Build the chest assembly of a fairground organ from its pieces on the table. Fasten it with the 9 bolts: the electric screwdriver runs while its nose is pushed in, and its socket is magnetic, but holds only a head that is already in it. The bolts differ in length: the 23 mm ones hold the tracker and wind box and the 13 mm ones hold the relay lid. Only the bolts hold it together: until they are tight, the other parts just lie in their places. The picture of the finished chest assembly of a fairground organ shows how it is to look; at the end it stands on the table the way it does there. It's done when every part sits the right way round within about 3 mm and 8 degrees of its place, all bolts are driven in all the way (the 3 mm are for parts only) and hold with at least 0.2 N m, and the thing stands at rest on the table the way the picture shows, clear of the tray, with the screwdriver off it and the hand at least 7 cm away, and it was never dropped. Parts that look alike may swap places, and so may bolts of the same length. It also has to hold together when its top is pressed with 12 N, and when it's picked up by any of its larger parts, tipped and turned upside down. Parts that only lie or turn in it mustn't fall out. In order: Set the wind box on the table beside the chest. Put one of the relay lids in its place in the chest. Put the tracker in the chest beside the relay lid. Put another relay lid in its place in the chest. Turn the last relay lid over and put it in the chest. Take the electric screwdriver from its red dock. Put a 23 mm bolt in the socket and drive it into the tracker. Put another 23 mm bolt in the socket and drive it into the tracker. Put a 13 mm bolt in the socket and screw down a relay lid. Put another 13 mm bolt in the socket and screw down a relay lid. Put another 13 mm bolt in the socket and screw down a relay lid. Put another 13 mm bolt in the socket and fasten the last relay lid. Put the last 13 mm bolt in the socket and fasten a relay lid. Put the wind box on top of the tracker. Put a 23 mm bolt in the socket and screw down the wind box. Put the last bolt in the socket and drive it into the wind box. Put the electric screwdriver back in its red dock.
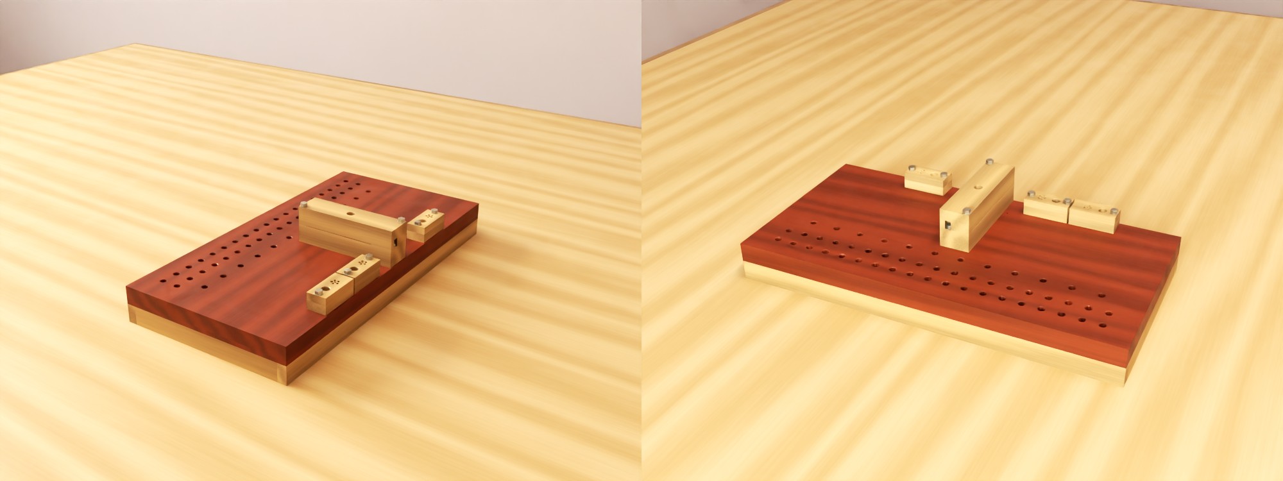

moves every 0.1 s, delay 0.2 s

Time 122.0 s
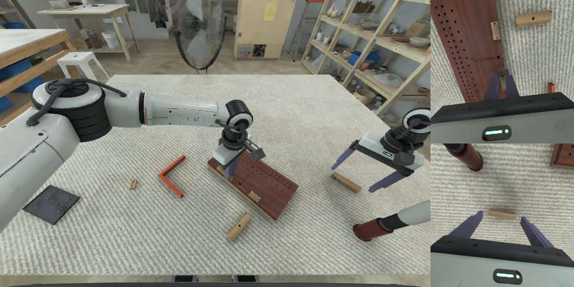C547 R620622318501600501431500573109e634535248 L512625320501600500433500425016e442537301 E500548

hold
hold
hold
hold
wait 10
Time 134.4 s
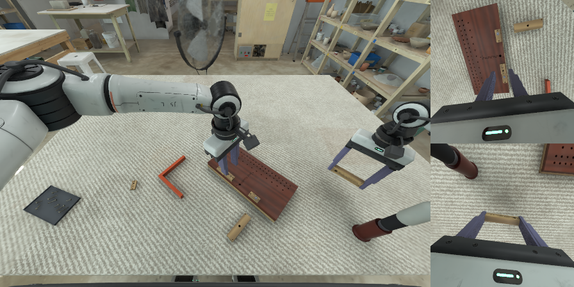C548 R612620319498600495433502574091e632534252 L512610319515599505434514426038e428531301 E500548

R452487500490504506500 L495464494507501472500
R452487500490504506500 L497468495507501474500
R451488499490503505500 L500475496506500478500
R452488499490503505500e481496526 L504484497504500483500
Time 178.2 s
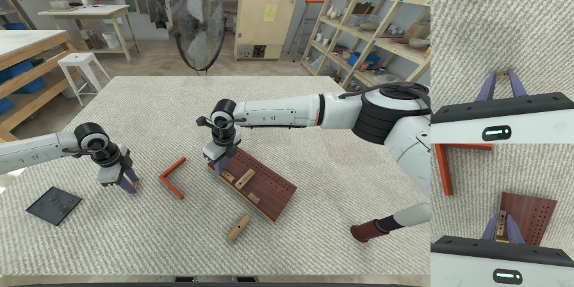C548 R504627329501600499569500572027e571538301 L419638317501600499483501598037e373547262 E500548

R500487500 L500487500
R500482500500501501500 L501483500
R501477500500502503500 L504479500499501497500
R503473499501504506504 L509477502498502493500
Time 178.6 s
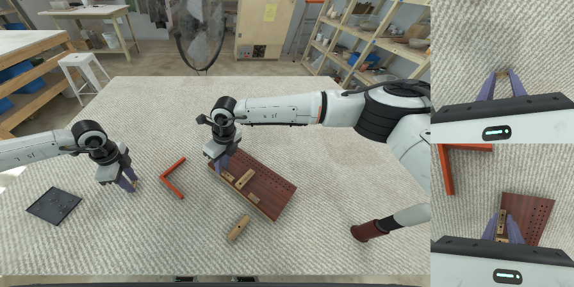C548 R504624329501600499569500572027e572537301 L419635317501600500483501598037e372546262 E500548

R503469500502508512500 L516478502496503486500
R504465500503511519505 L524479503495505479500
R505460500503514525500 L534479505495508473500
R506457500501516528500 L541478506496509469500
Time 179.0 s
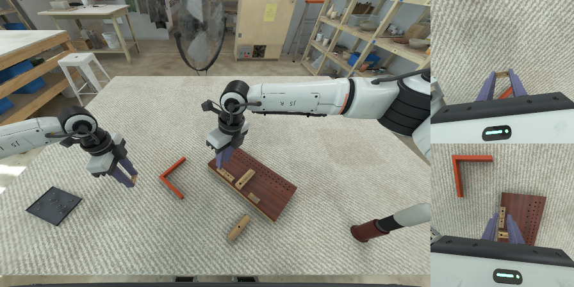C548 R505612329491600501574506567030e581532299 L423625317512599496486505599037e371543260 E500548

R507455500499517530500 L545475506497509468500
R507454500498516531500 L546472507498509469500
R508454499496515531500e544510458 L547471508500509470500e511511514
R508454499495513531505 L546471508502509472500
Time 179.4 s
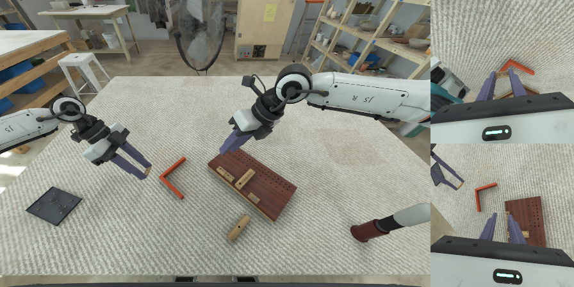C548 R508593329453588510579537549032e607533286 L441616320552584486503514599037e372546262 E500548

R505458500495510529500 L545471508503508473500
R502466501495508525500 L544471508504506473500
R497477502496506519500 L543471508505505473500
R493488502497503513497 L543472508505504472500
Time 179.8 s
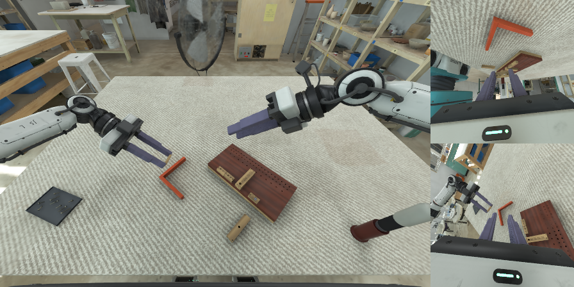C547 R512573329422559518562572530032e623538269 L462603324580556478522506597037e378552269 E500548

R492498502 L542472509504503470500
R492502502500500502500 L540471509503502468500
R495502501 L537471508502500467500
L533472508501499467500
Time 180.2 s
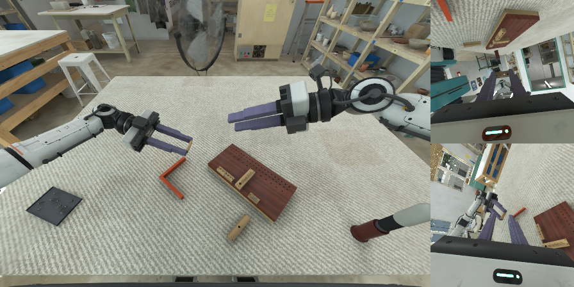C547 R510567329412543521548585523034e625542265 L482590328595519475527488595037e388563275 E500548

L527476507500498470500
L520481506500498476500
L512488504500498483500
L507493502499499490500
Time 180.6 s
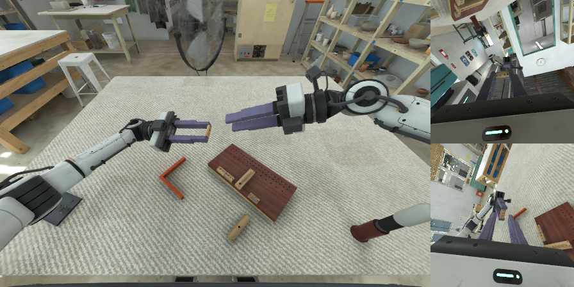C548 R509567330412543521547585524034e625542266 L497577331593473475518474595037e404578278 E500548

hold
L501499500500500499500
hold
hold
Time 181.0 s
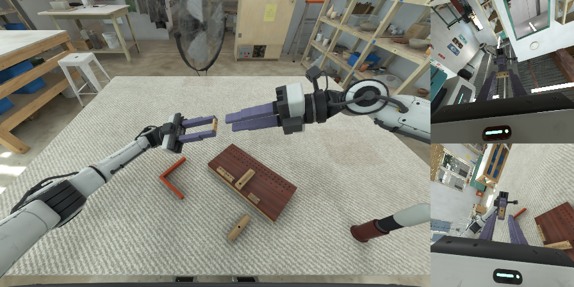C548 R509567330412543521547585524034e625542266 L501572333587457477512472595037e412582279 E500548

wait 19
R497501501
R493503503499500500503
R488505505
R484506505500500500496
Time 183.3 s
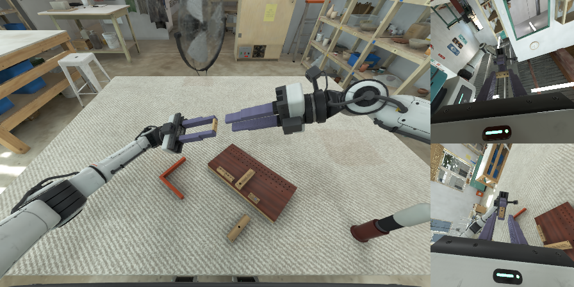C547 R508568330412543521547585524034e625543266 L501572333587457477511472595037e412582279 E500548

R483507505
R485506504500500500492
R490504503
R495503502
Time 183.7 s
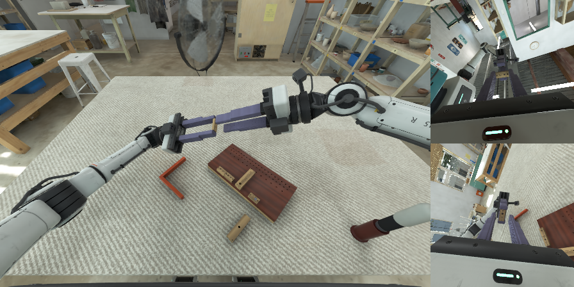C548 R502570332412543520547585523037e621544272 L501572333587457477511472595037e412582279 E500548

R498501501
hold
hold
R500500500
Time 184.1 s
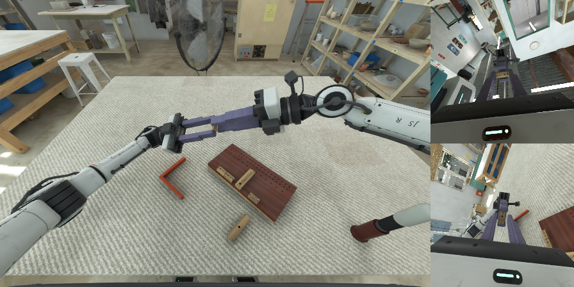C548 R499572333412543520547585523029e619544274 L501572333587457477511472595037e412582279 E500548

hold
hold
hold
hold
hold
hold
R500500500500500500480
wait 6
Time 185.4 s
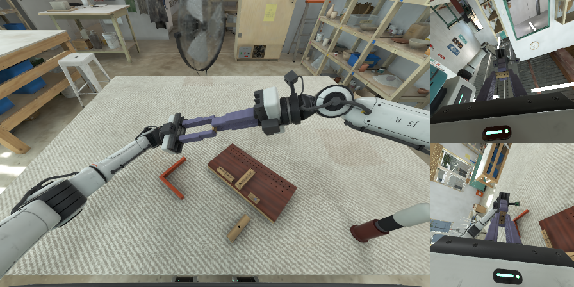C548 R499572333412543520547585523016e619544274 L501572333587457477511472595037e412582279 E500548

hold
hold
hold
hold
hold
L500500500500500500517
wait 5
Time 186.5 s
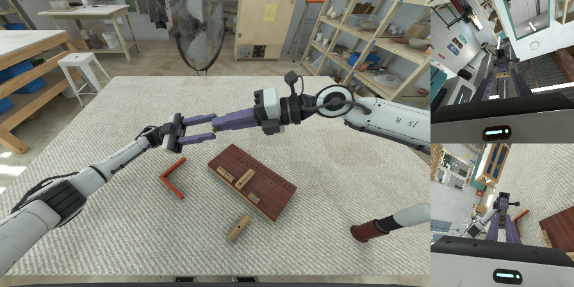C548 R499572333412543520547585523016e619544274 L501572333587457477511472595054e412582279 E500548

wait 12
R501500500 L499501500
R502499499 L496502501
R505497498 L492504502
R509495497 L487506503
R513496495500500499500 L483508504500500501500
R516498494501499498500 L478510504500501503500
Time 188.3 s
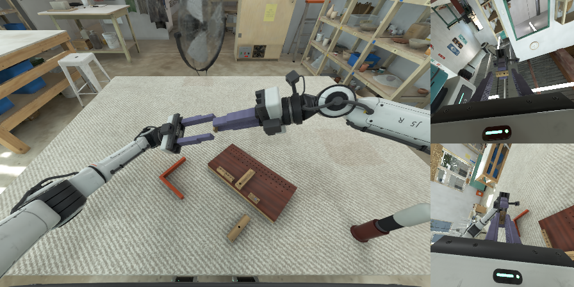C548 R500571332412543520547585523016e620544273 L499573333587457477511472595054e412582279 E500548

R517503492502498494500 L473513502499501508500
R517512489502496487500 L468516499498502515500
R517522484503494481500 L464518495497502521500
R518533480504492476500 L460518493496502525500
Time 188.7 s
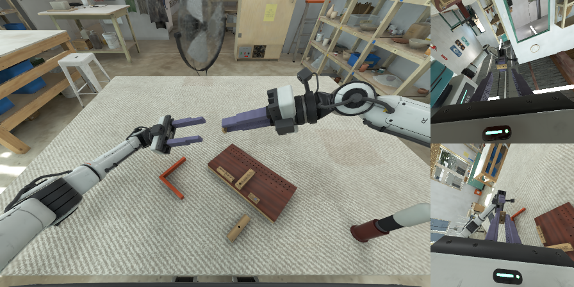C548 R506570330414547520550583525016e623542268 L490578334590462477514474596054e409580279 E500548

R519538480505490474500e495485508 L457518491495502527496
R519538480504489473500 L455518489494501526500
R519538479503488473500 L455518489493500524479
R518538479502487474500 L456517489493499522500
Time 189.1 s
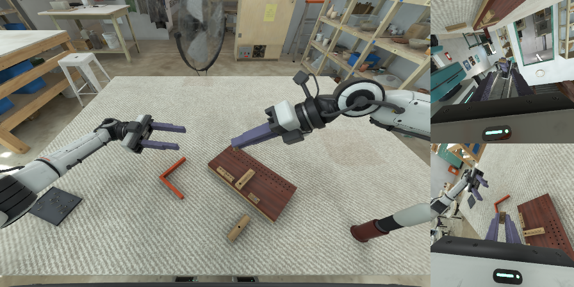C548 R514584322432571515571560537016e623537269 L472587331597495476524487596054e392570275 E500548

R518538479500486474500 L456516489493499521481
R519538479499485474500 L455517488493498520500
R519536479498485475500e475495525 L454517488493496519497
R517533480497487477500 L454517489492495518500
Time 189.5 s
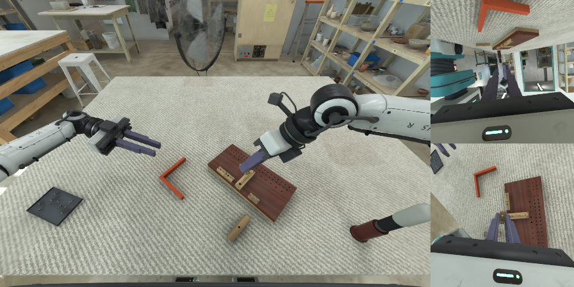C547 R522601313463592507579528554016e617534277 L452596326594525476523506597016e380560268 E500548

R514529484497490482500 L454517489492495517500
R510526489498492487500 L454517491493495517500
R507521494498495492500 L454516491494494517500
R503517497 L454516491494493516500
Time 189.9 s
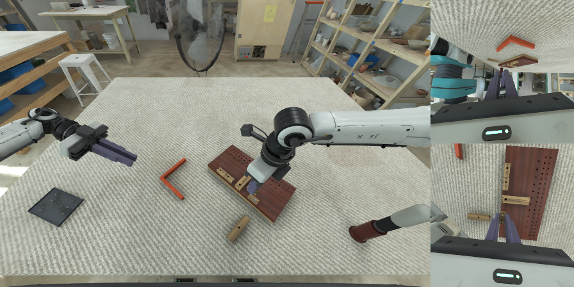C547 R529617305495600500573504569016e606535287 L431605321586547478512523597013e374554261 E500548

R501512499 L454516491494492517500
R500508500 L454516491494492518500
R500504500 L453515491495492518500
L453516490496491518500
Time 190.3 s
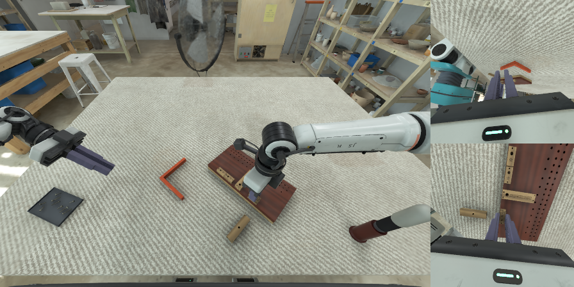C548 R531624303502600498570500572016e603538289 L410612316573565482494533594013e369549255 E500548

L453517489498490520500
L452516490499490521500
L451515491500489522500
L450515493501488524500
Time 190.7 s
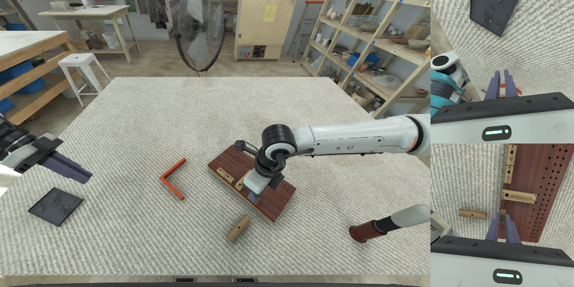C548 R531625303502600498570500572016e603539289 L388619311555582486471534590013e366545248 E500548

L451516493502489524500
L454516493503490523500e495497480
Re499497501 L462516494504491520500
L473515496503493515500
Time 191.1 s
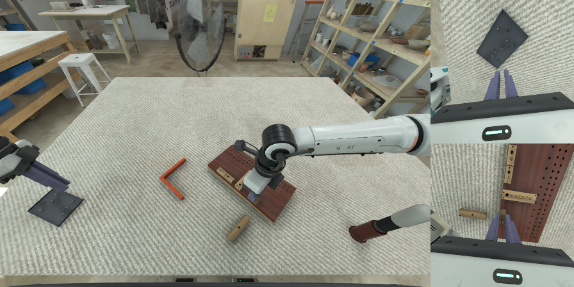C547 R531625303502600498570500572016e603539289 L365626308525597494447519583013e363541240 E500548

L484514496502496510500
R500501500 L493511498
L498507500
hold
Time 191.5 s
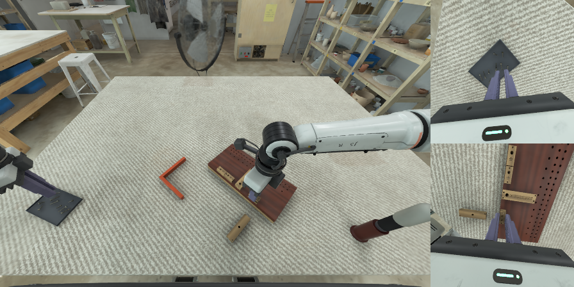C547 R531624303502600498570500572016e602537289 L352631305502600500436501577013e362539234 E500548

L500501500
hold
hold
hold
hold
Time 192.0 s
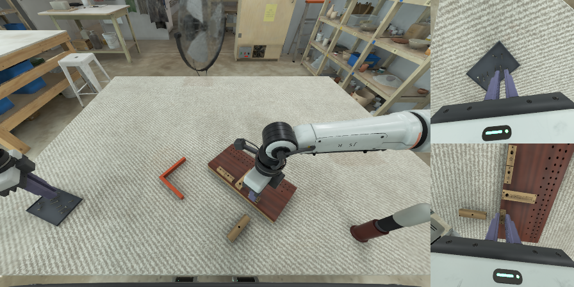C548 R531624303502600498570500572016e602537289 L352632305501600500436501577013e362540234 E500548

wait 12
R500502500
R500503500
R500504500
R500504500
R500505500
R500505500
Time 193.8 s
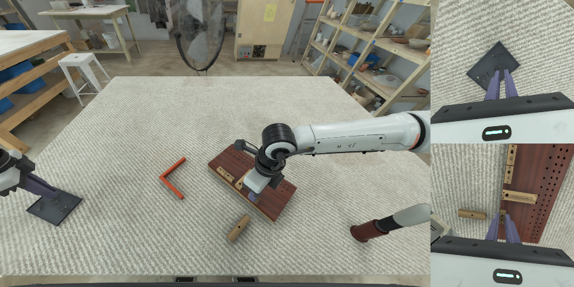C548 R531625303502600498570500572016e602537289 L352632305501600500436501577013e362540234 E500548

hold
hold
R500502501500500500500
hold
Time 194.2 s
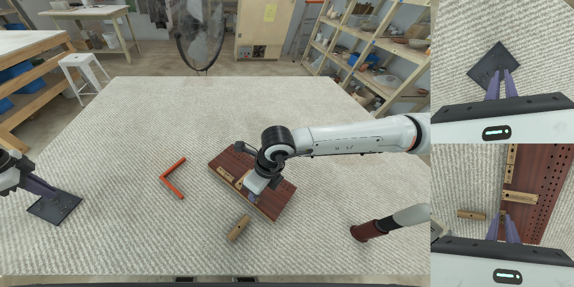C547 R531626303502600498570500572016e602538290 L352632305501600500436501577013e362540235 E500548

hold
R500502500500500500515
R500502500500500500510
hold
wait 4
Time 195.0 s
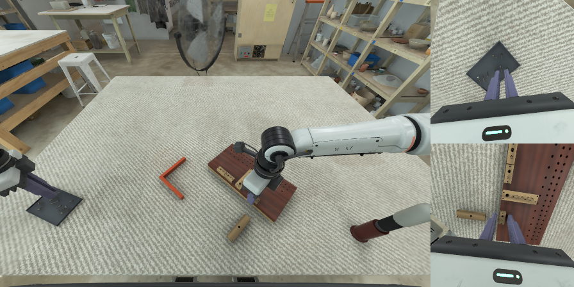C548 R531627303502600498570500572026e602538289 L352632305501600500436501577013e362540234 E500548

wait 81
R500497500
R500494500
R500489500
R500484499
R502479498
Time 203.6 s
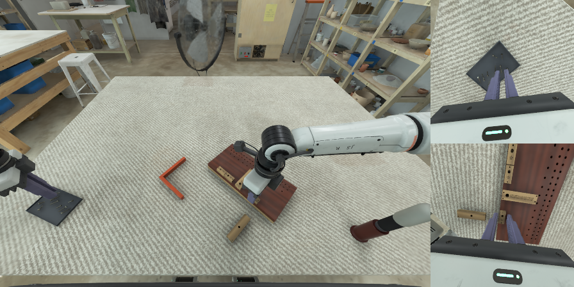C548 R531625303502600498570500572026e602538289 L352632305501600500436501577013e362540234 E500548

R507477497500499500500
R516478496500498500500
R524479493500497500506
R532478490500496500500
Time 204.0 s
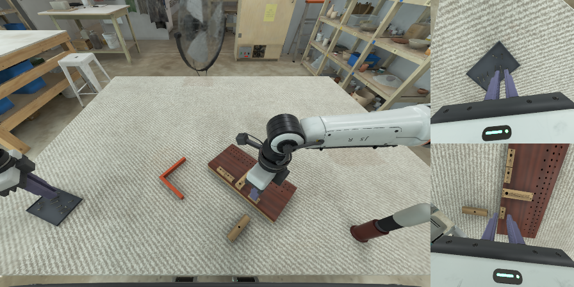C548 R533617302502600499569500572026e605534288 L352632305501600500436501577013e362540234 E500548

R537478488499496500518
R539480488499495499500
R538480488500495499516
R538479487500495499500
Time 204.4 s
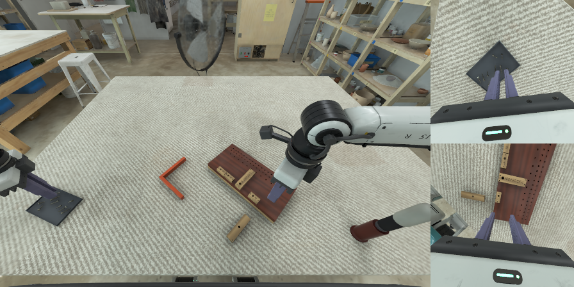C548 R546607298501600499565500576044e617530276 L352632305501600500436501577013e362540234 E500548

R540479487499495499500
R540479488499496500500
R539479489499496500500
R538478488500495499500
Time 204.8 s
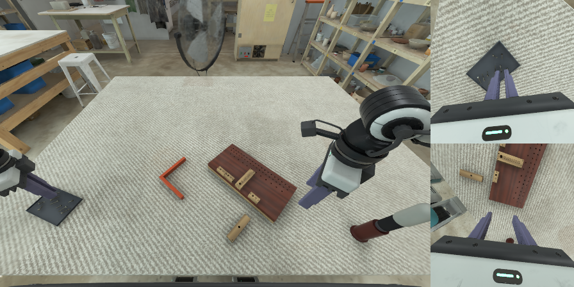C547 R563598293502600499559500581060e630529257 L352632305501600500436501577013e362540234 E500548

R538479488500495499505
R539479488499495499500
R539479489499495499500
R538479488499496499500
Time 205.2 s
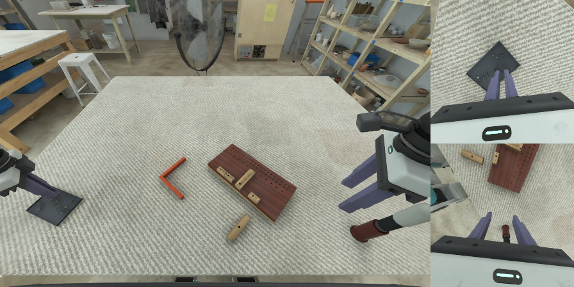C548 R580588288501600500553500585060e636532237 L352632305501600500436501577013e362540234 E500548

R539480488500496499497e500513473
R539484488500495499500
R538488489499495499500
R532494491499497499500
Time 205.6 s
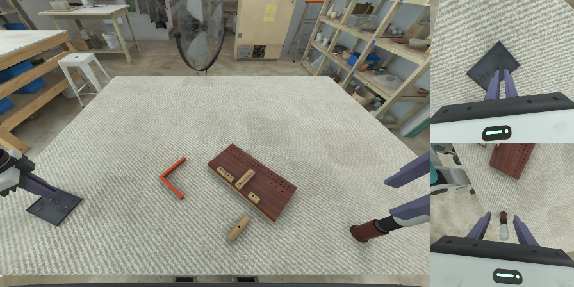C547 R597579283501600500547500588065e637536223 L352632305501600500436501577013e362539234 E500548

R524500493499498499500
R514503496
R507504498500499499500
hold
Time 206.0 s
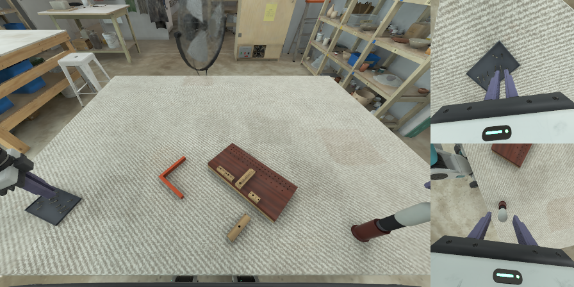C547 R610575278501600499542500591062e636539214 L352631305501600500436501577013e362539234 E500548

R500501500500500500500
hold
hold
hold
hold
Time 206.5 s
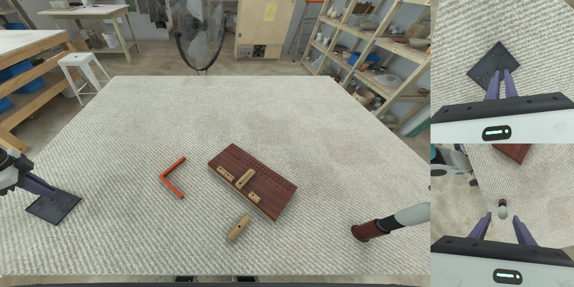C548 R612576278502600499541500591062e636539213 L352631305501600500436501577013e362539234 E500548

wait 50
L500500500500500500496
hold
R500501500500500500497 L501501500500499500500
R501505500 L501502500500498500500
R501512501500500500490 L501503500500498500500
R501519501 L501504499500498500500
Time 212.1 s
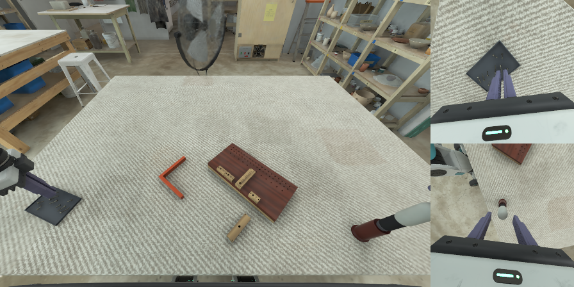C548 R612577278502600499541500591062e636539213 L352631305501600500435501576008e362539234 E500548

R501524501 L501505499500498500500
R501528501 L501505500500498500500
R501529500 L501506500
R500529500 L500507500
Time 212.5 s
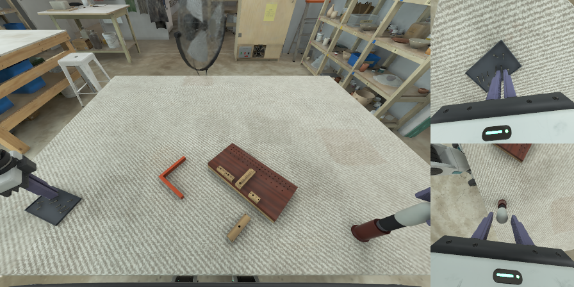C547 R613586278502600499541500591052e636540210 L352633305501600500433501574008e362540234 E500548

R500528501e498503495 L500508500
R500523501 L500507500
R500516501 L500505500
R499509500 L500503500
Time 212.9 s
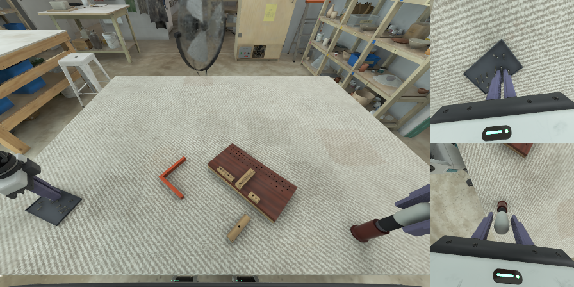C548 R613599278502600499541500591052e635541207 L353637305501600500432501574008e362541235 E500548

hold
R500500500
R500500500500500500460 L500501500500499500492
R500500500500500500460
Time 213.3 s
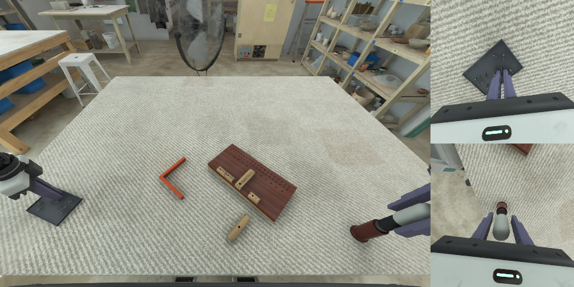C547 R612603279502600499541500591052e635541207 L352638305501600500432501574008e362541236 E500548

R500500500500500500460
R500500500500500500460
R500499502501500500466
hold
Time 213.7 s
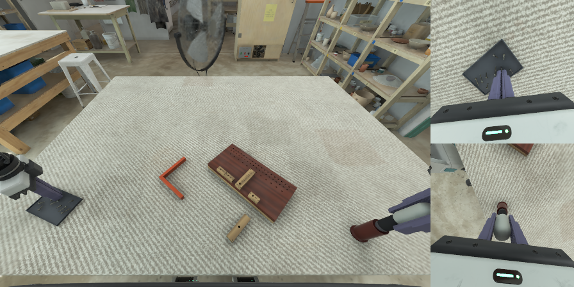C547 R612603278502600499541500591034e635541207 L352638305501600500432501573002e362541236 E500548

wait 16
R500495501 L500498500
R500490501 L500495500
R500482500 L500489501
R500475499 L501484500500501500500
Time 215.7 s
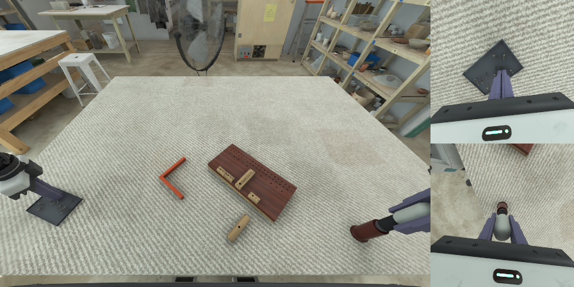C548 R612602278501600499541500591034e635541206 L353638305501600500432501573002e362541236 E500548

R500469500 L503481500500503500500
R500467501 L507482500500507499500
R499466502e503500514 L516486500500514497500
R498467503 L523489500501520495500
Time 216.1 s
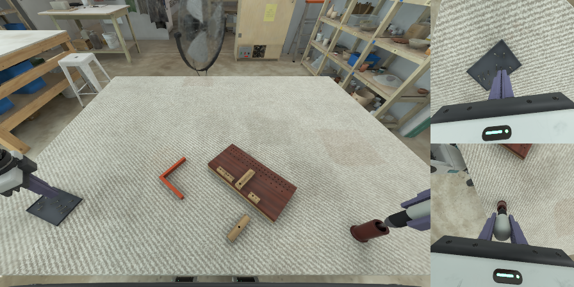C548 R612592278501600500541500591034e635541207 L353632305501600500433501574002e362539234 E500548

R494472506499502501500 L530492501502526494500
R488478510499503503500 L535494501503531493500
R478486518499505504500 L538495500504533492500
R469492525499507506500 L538496501505533492500
